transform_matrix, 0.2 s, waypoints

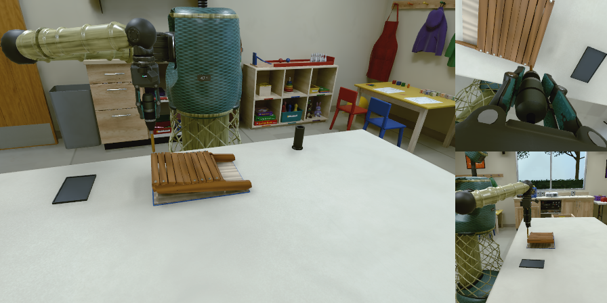R 583 -179 230, 0 0 -100, 18 -98 0, 35. Base. Camera 1463 4 517, -89 8 -45, 8 100 2
matrix: 0.984 0.180 -0.005 0.583 0.180 -0.984 -0.005 -0.179 -0.005 0.004 -1.000 0.230; gripper: 0.035
base: 0.000 0.000 0.000

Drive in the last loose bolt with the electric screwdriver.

matrix: 0.984 0.180 -0.005 0.584 0.180 -0.984 -0.005 -0.178 -0.006 0.004 -1.000 0.230; gripper: 0.025
